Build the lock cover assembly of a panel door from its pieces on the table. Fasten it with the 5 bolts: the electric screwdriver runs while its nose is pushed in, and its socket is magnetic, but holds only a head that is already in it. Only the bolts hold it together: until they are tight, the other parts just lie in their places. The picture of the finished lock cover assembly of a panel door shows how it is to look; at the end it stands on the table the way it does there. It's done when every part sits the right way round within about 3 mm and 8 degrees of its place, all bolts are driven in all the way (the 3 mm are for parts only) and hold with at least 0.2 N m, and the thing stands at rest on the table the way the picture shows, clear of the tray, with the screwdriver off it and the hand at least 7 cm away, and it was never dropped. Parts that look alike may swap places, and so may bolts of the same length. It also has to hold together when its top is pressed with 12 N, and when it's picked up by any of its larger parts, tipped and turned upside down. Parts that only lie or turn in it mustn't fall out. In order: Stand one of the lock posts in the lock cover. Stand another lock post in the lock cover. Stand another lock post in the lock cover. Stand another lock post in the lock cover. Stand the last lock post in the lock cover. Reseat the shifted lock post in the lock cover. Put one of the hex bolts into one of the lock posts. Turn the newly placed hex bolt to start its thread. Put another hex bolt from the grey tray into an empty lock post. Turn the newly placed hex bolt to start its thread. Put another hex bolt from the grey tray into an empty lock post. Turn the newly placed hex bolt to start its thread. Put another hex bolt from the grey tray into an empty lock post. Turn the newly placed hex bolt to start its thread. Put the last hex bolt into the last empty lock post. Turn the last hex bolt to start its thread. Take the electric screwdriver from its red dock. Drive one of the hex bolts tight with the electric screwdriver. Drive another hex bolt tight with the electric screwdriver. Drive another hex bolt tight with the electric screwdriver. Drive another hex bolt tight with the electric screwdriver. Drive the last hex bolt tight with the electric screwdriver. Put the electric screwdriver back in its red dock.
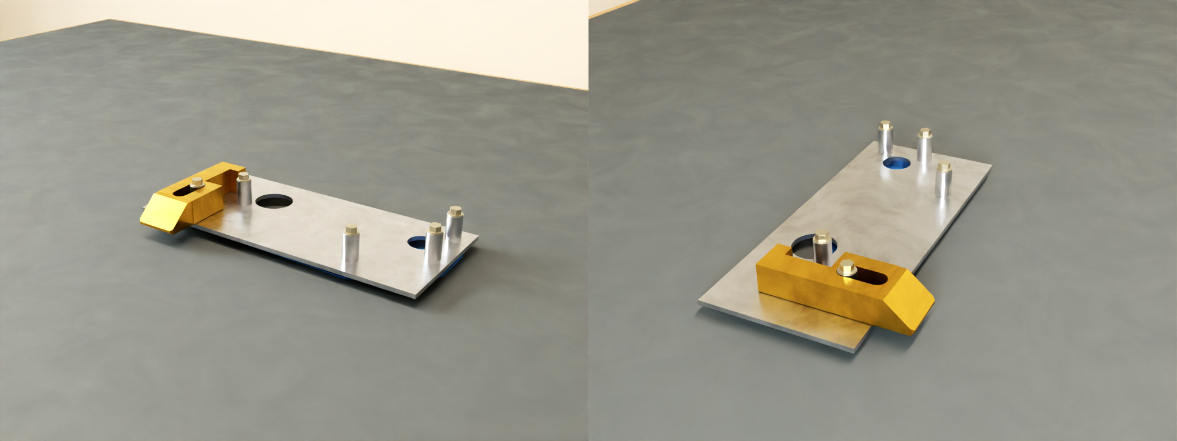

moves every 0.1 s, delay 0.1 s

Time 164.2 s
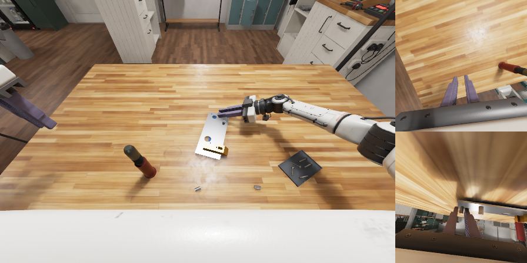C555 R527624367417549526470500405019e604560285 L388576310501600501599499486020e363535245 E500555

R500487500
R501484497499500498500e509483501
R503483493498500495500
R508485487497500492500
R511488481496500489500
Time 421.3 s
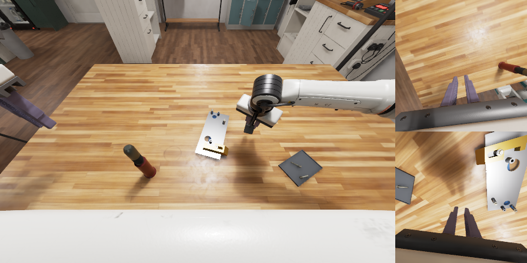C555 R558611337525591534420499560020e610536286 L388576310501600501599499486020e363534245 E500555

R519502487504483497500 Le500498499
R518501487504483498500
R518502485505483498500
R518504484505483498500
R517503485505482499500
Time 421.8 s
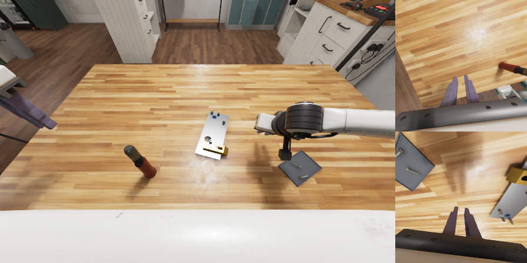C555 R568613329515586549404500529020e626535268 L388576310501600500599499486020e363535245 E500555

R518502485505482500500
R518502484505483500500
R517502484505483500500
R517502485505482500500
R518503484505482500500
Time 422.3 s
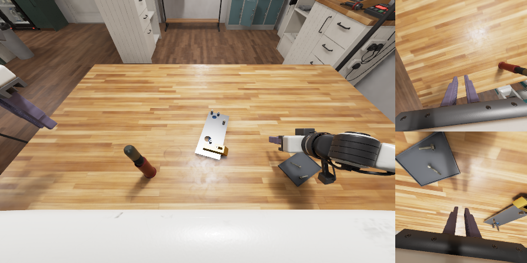C555 R578614320497580560400500495020e636535236 L388576310501600501599499486020e363535245 E500555

R518503484505482501500
R517503485505482502500
R514503487504484502500
R510502491504488501500
R507501494503492501500
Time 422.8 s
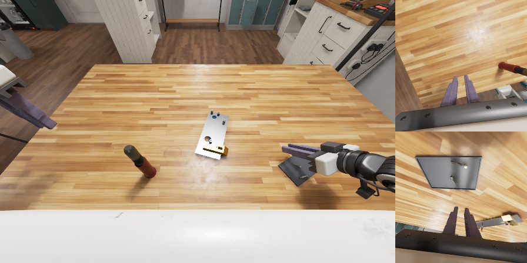C555 R588615312475574562407500463020e635530212 L388576310501600501599499486020e363535245 E500555

R506501495502493501500
R506502495501493500500e499492500
R506502495501494500500
R508502494502493501500
R509503492502491501500
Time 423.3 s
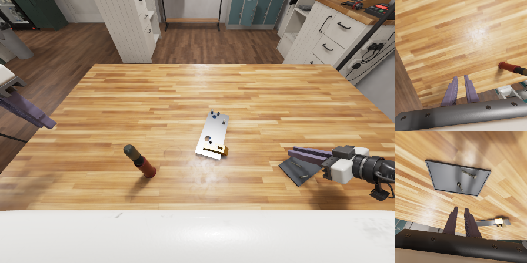C555 R592616309466572561413501451020e634524210 L388576310501600501599499486020e363534245 E500555

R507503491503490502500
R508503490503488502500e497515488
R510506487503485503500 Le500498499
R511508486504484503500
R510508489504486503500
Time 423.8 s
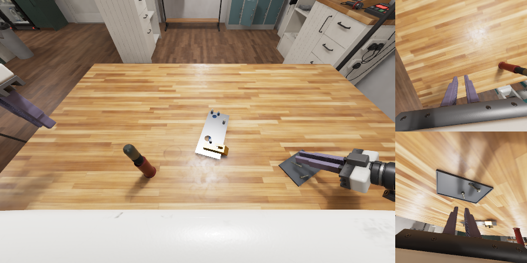C555 R597618303451567555425500434020e633532203 L388575310501600501599499486020e363534245 E500555

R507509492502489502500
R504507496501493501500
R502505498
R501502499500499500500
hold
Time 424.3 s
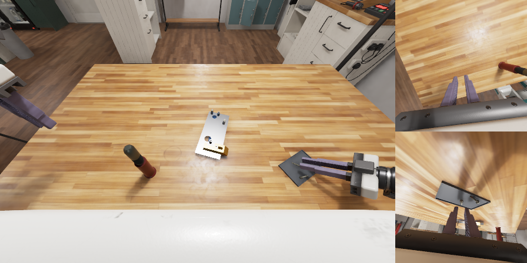C555 R601622299439563549438501422020e634537206 L388576310501600501599499486020e363534245 E500555

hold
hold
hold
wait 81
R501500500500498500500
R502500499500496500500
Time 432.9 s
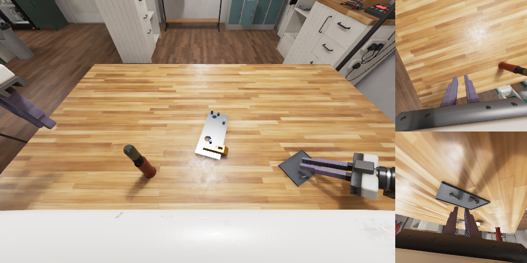C555 R601622299439563549438501422020e634537206 L388576310501600501599499486020e363534245 E500555

R505499499500493500500
R507498500500489500500e505495522
R510497501500485500500 Le500500500
R512497500500483500500e506493536
R512496500499482500500 Le500503501
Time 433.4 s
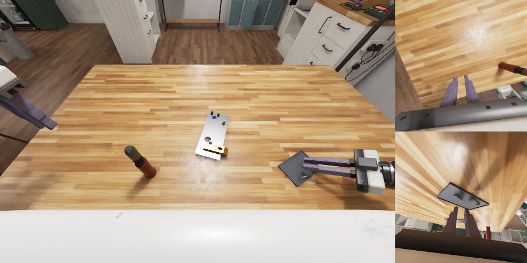C555 R604622299432563537453501412020e636537215 L388577310501600501599499486020e363534245 E500555

R510496500499481500500e502497538
R510499499500481500500
R510501499500482500500e498501539
R509504499499484499500
R506504500500486499500e495507528
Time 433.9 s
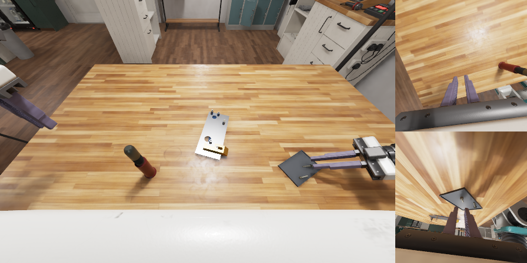C555 R611621298423563511486500401020e636535236 L388576310501600501599499486020e363534245 E500555

R503504500500490500500
R502505499500494500500
hold
R500502500
hold
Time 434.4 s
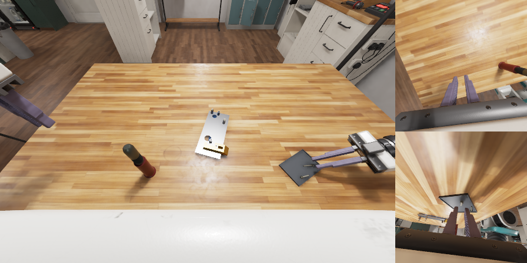C555 R612621298422563498503500400020e634536246 L388575310501600501599499486020e363534245 E500555

hold
hold
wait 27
R500501500500499500500
R501504500500498500500
R501508501
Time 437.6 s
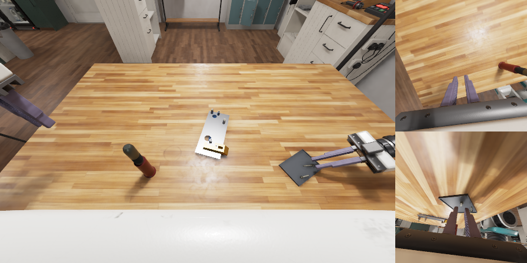C555 R613622298423563497504500400020e634536247 L388575310501600501599499486020e363534245 E500555

R500511501500499500500
R500510500500499500500e497508506
R501506500 Le500500500
R501504500
hold
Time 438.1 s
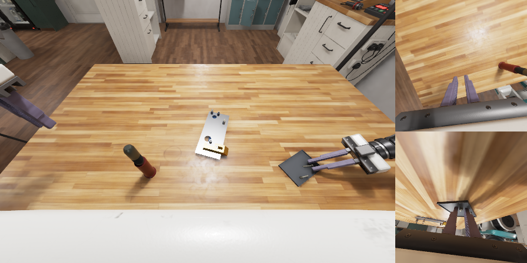C555 R613627298422563496506500400020e633540250 L388575310501600501599499486020e363534245 E500555

hold
R500500500500500500487
hold
hold
hold
hold
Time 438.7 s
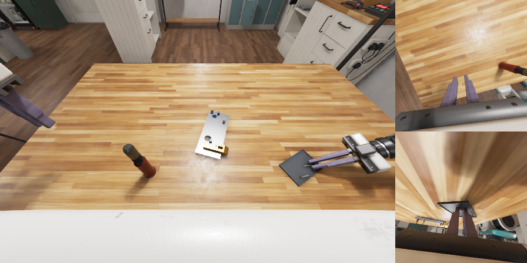C555 R613627299423563496505500400011e633541250 L388575310501600501599499486020e363534245 E500555

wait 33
R499497500500500499500
R498493501500499498500
R492487505501498496500
R486483509501496493500
R479481515501494489500
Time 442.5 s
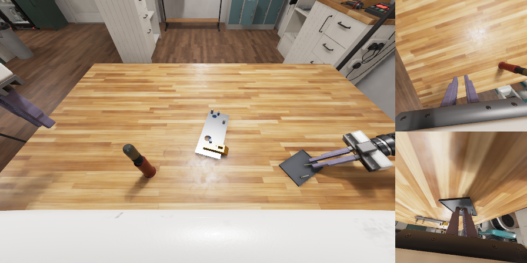C555 R611624300425566495507501400011e634538247 L388575310501600501599499486020e363534245 E500555

R473482520502494486500
R468484524503493484500
R465487526503492484500e496488516
R464490527504492484500 Le500500500
R464492527505493484500e490487530
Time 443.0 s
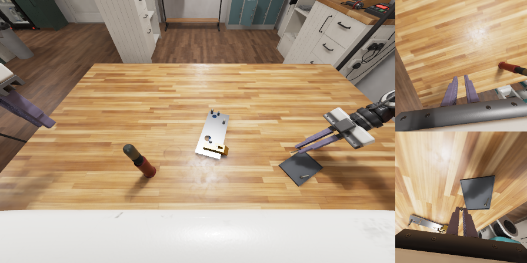C555 R596615311447584490520501402011e634533248 L388575310501600501599499486020e363534245 E500555

R465493527505493485500 Le500502501
R465493528506492485500e482484538
R466495527506492484500 Le500503501
R466495528507493485500e472482541
R465497528507493485500
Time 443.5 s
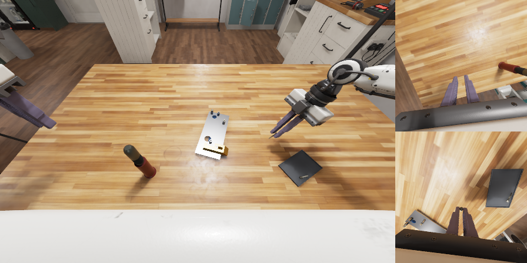C555 R576611327476597493535502406011e625525268 L388575310501600501599499486020e363534245 E500555

R463496529508492485500
R462497527508492486500
R463497527509492486500
R464498528509492486500
R465499528510492486500
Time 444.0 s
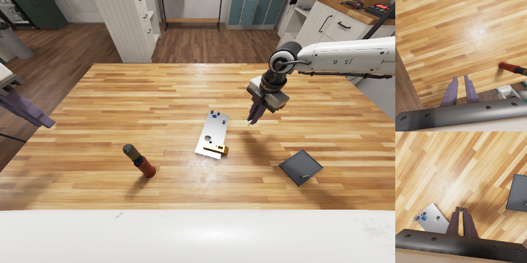C555 R555608342505600506549503413011e603517290 L388575310501600501599499486020e363534245 E500555

R464499528510492487500
R464499528510492487500e444497519
R465502527511492488500
R466505526511492488500
R472507521509493490500
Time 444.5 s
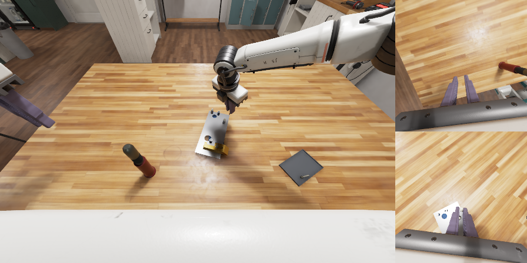C555 R535608358528592527563503422011e573515302 L388575310501600500599499486020e363534245 E500555

R480508515507495493500
R488508510505497496500
R494507505503498498500
R498504502
hold
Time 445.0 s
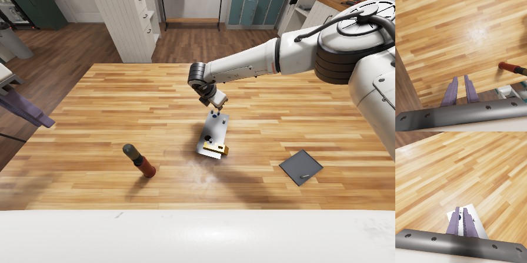C555 R525612366537584540569504428011e557520304 L388575310501600501599499486020e363534245 E500555

hold
hold
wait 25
R500501500
R501502500
R501503500
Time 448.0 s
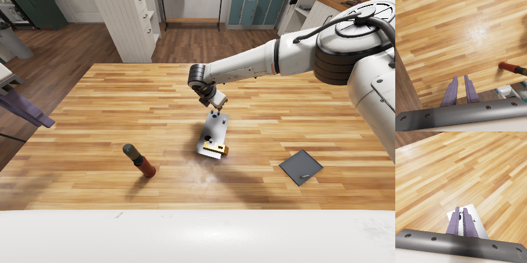C555 R525613366536584540570504428011e557521304 L388575310501600501599499486020e363534245 E500555

R501503500
R501503501
R501504501
hold
R500502500
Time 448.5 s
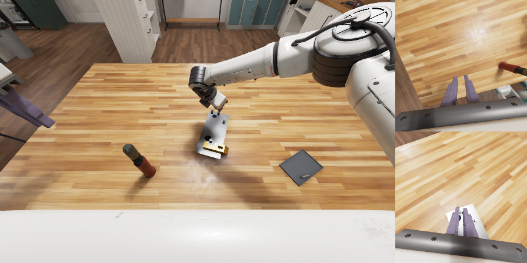C555 R525614366536584540570504428011e557522304 L388575310501600501599499486020e363534245 E500555

R500502500
hold
hold
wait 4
R500502500
R500504500
